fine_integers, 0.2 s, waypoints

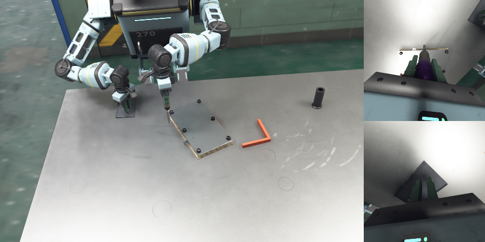R 386 -164 34, 0 0 -100, 83 -56 0, 14. L 587 51 260, 1 0 -100, -99 -17 -1, 34. Base. Camera 1749 168 1287, -70 -4 -71, 2 100 -8
38647,-16437,3375,-27736,-14721,43,1364,58661,5050,26018,-23972,20258,-101,3418,0,0,0

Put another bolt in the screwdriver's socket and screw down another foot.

38712,-16378,3375,-29738,-10070,39,1065,55701,1518,27018,-23968,20280,-90,29,0,-3,0
